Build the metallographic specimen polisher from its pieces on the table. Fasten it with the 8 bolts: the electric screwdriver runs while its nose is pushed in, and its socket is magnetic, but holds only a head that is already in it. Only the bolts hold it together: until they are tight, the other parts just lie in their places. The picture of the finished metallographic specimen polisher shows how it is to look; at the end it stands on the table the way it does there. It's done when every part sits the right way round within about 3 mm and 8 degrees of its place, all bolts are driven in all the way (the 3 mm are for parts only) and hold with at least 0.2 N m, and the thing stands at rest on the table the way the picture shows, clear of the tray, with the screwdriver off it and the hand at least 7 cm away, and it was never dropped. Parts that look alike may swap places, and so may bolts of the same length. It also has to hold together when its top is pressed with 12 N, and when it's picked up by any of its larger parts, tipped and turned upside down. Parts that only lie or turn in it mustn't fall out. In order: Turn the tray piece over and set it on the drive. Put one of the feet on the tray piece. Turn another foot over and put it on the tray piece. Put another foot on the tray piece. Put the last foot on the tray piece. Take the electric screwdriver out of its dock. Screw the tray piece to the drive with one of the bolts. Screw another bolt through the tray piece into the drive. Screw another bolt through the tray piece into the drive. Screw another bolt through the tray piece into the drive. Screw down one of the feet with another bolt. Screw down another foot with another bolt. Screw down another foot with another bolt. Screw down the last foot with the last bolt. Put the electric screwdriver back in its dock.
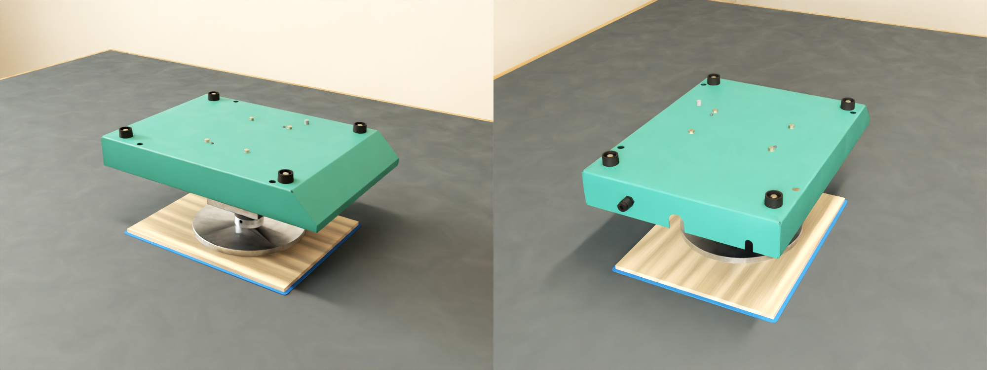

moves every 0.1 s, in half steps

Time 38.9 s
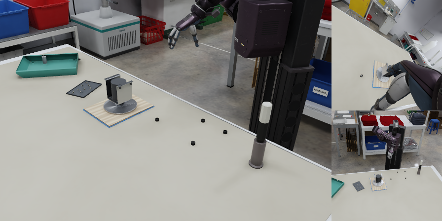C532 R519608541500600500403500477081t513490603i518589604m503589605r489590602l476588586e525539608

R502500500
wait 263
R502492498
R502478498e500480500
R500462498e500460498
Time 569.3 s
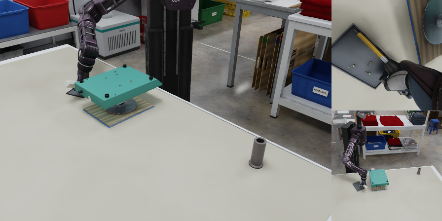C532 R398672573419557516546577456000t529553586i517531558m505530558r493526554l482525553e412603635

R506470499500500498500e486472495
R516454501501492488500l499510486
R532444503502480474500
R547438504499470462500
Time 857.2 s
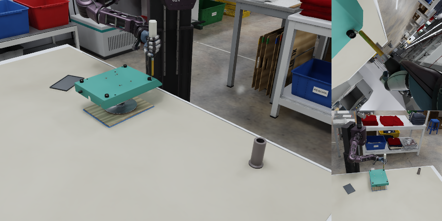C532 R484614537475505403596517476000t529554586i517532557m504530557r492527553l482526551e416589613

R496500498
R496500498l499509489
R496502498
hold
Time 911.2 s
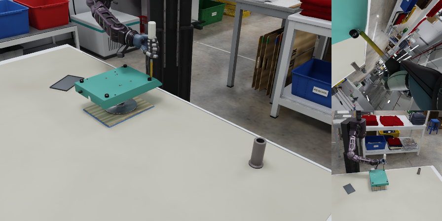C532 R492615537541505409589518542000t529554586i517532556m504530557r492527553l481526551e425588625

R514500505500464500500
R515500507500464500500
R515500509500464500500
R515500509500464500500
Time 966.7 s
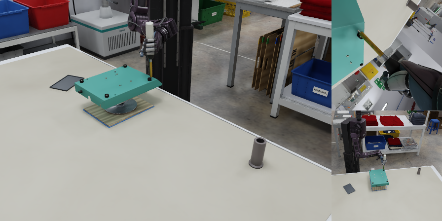C532 R474615544408508460540519410000t529554586i517532556m505530557r492527553l482526551e468614637

R500500502
R500500500
R502500500
R504500500
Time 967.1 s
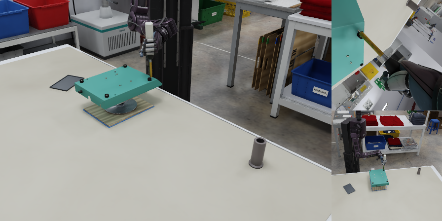C532 R474615544408508461540519410000t529554586i516532556m505530557r492527553l482526551e468614637

R506498501i500506491m499510493
hold
R504498504500500498500
R500498504
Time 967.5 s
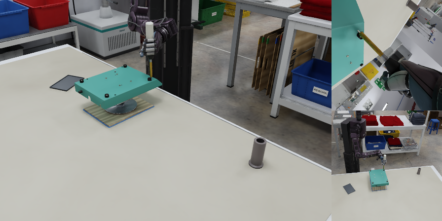C532 R474615544408508461540519410000t529554586i516532556m504530557r492527553l482526551e468614637

R500500502500496498500
R502498500500492498500i501506490
R504498498500490498500
R504498498500488500500l499509488
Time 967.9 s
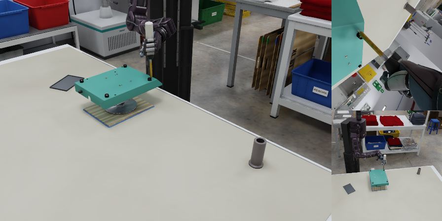C532 R474615544411508455545518413000t529554586i517532556m504530557r492527553l482526551e466614637

R504498498500488500500
R504500498500488498500
R504500500502488498500i500506491
R504500500502488500500
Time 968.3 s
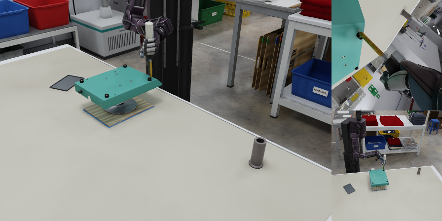C532 R474615543415509448553518417000t529554586i517532556m504530557r492527553l481526551e462613638

R506500497500490500500r499510492
R506500497500490500500
R504500500500492500500m500510493
hold
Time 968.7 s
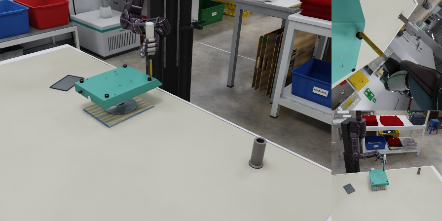C532 R475615542419508443558518420000t529554586i517532556m504530557r492527553l481526551e459612638

hold
hold
Re566520540
hold
hold
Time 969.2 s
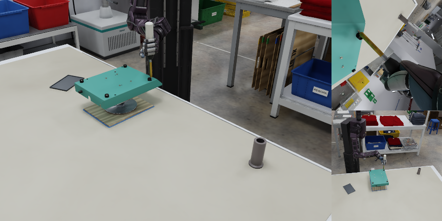C532 R475615542419509443558518421000t529554586i517532556m505530557r492527553l481526551e467615643

R502500502500500500500
hold
hold
hold
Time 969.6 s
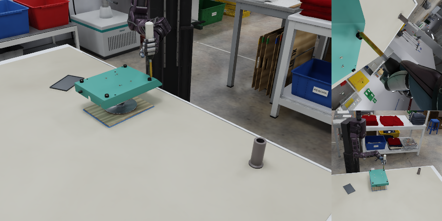C532 R475615542419509443558518420000t529554586i517532556m505530557r492527553l481526551e467615643

hold
hold
Rl500510488
hold
hold
hold
hold
Rr498511493
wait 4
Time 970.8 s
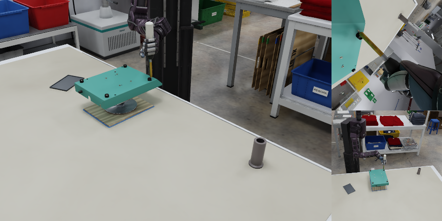C532 R475615542419508443558518420000t529554586i517532556m505530557r492527553l482526551e467615643

R506498497502488500500
R509498493502474500500
R509498491500466500500
R509498493500466500500
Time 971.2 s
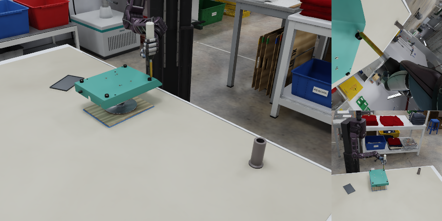C532 R476615541426509433567518428000t529554586i517532556m505530557r492527553l482526551e459613643

R511498493500466500500l499509488
R511498493500466500500
R512498495502464500500
R512498495502464500500
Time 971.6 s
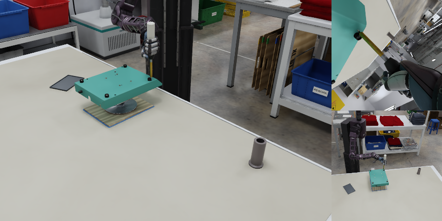C532 R479615538445508417583519447000t529554586i517532556m505530557r492527553l481526551e446609642

R512500495500466500500
R512500497500466498500r499510492
R512500499502466500500
R514500497502464500500
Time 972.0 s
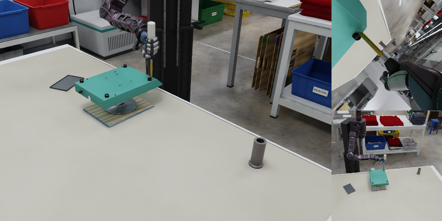C532 R482615537468508406593518469000t529554586i517532556m505530557r492527553l481526551e434601638

R514500497502464500500
R514500499500466500500m500510494
R512498501500466500500
R514500501502466500500
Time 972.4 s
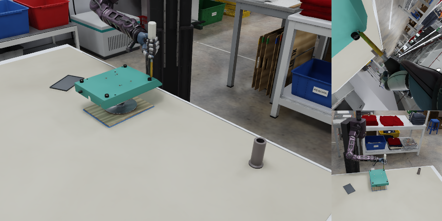C532 R486615536496507400598519497000t529554586i517532556m505530557r492527553l481526551e426592632

R514500501502466500500
R512498503500466500500l500509488
R512498503500466500500
R514500503502466500500
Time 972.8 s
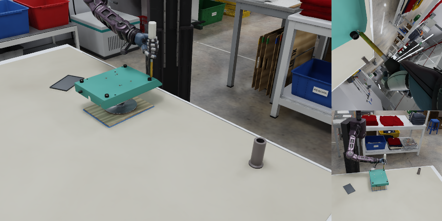C532 R489615536518507402596519519000t529554586i517532556m505530557r492527553l481526551e422584625

R514498503502466500500
R512498505500466500500
R509498505500476500500
hold
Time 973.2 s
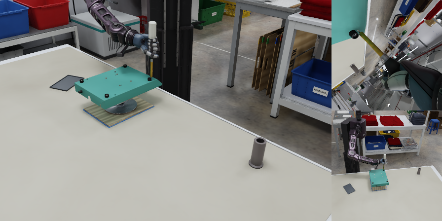C532 R492615537542507410589518543000t529554586i517532556m505531557r492527553l481526551e421580619

hold
hold
Rm500510493
Rr499511493
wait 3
Rm499510493
hold
R502498500
hold
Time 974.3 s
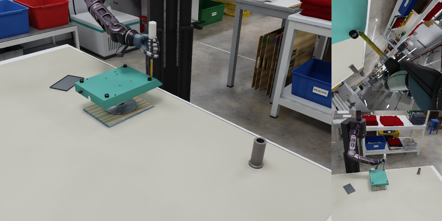C532 R492615537543507410588518543000t529554586i517532556m505530557r493527553l482526551e422580619

R502494500
hold
R502492502
R502492502l500510488
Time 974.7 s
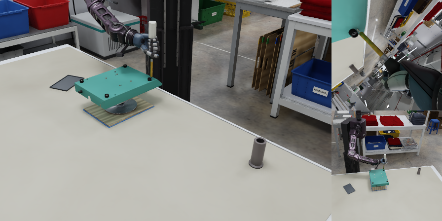C532 R492615537543507410588518543000t529554586i517532556m505530557r493527553l482526551e421579619

R502492502
R502494502
Rr498510492
hold
hold
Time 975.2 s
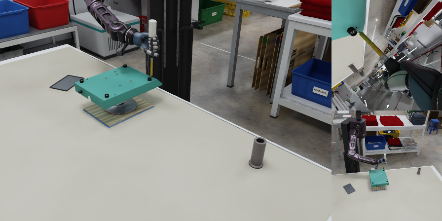C532 R492614537543507410588519543000t529554586i517532556m505530557r492527553l482526551e421579618

hold
hold
R502498502502500502500
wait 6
Rl499509488
Rr499511493
hold
hold
Ri500506492
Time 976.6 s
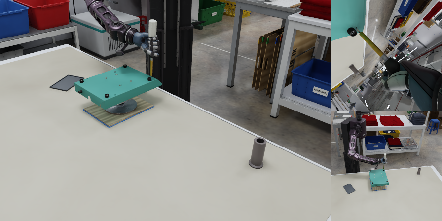C532 R492614537543508410588519543000t529554586i517532556m505530557r492527553l481526551e421578618

hold
hold
hold
hold
Rr499510492
hold
Ri500506491l500509487
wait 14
Rr498511493
hold
Rl500510488
hold
hold
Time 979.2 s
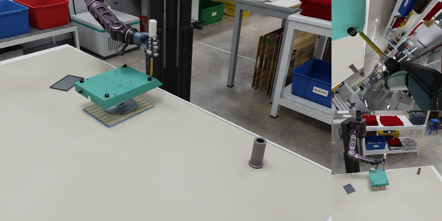C532 R492614537543508410588519543000t529554586i517532556m505530557r492527553l482526551e421578618

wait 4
Rr499510492
hold
R502494502
R500488504500498500500
R498486504500494500500
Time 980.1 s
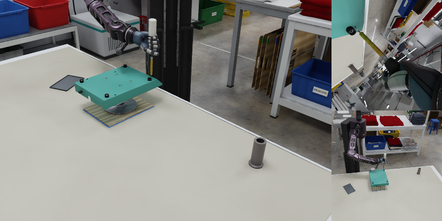C532 R492612537544508410588519544000t529554586i517532556m505530557r492527553l482526551e421578618

R496490504500488500500
R494494505502484500500
R495498507502480500500
R494498505500480500500
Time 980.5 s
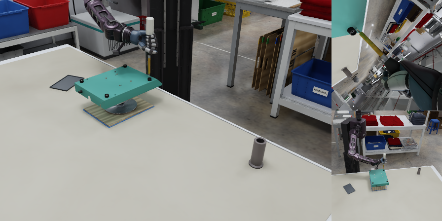C532 R491612538554507416582518555000t529554586i517532556m505530557r492527553l482526551e420576616

R497498506500480500500l499509488
R496496504500484500500
R498498504502492502500
hold
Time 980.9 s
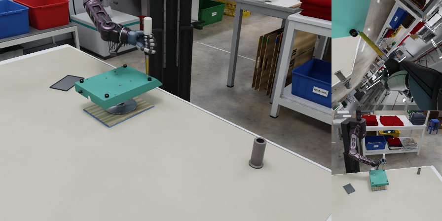C532 R490612539562508422576518562000t529554586i517532556m505530557r492527553l481526551e421575614

R502498502
R502496502500500500500
hold
hold
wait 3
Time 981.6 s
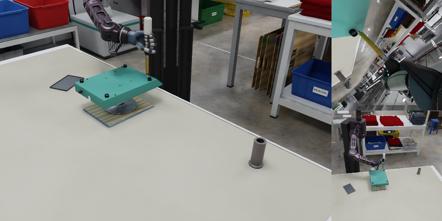C532 R490611539562507422576518562000t529554586i517532556m505530557r492527553l481526551e421575614

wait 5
Ri501506490l500509487
hold
hold
Rr498511493
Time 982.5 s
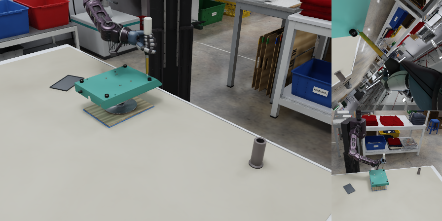C532 R490611539562507422576518562000t529554586i517532556m505530556r492527553l482526551e421575614

hold
Ri500506491
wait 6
Rr499511493l500510488
hold
hold
hold
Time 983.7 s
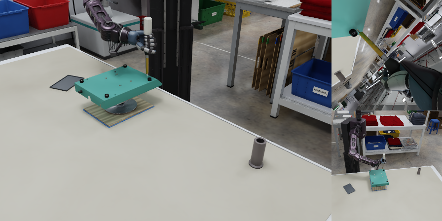C532 R490611539562507422576518562000t529554586i517532556m505530557r492527553l482526551e421575614

hold
R502498500
R506498497i500506491
R511500493
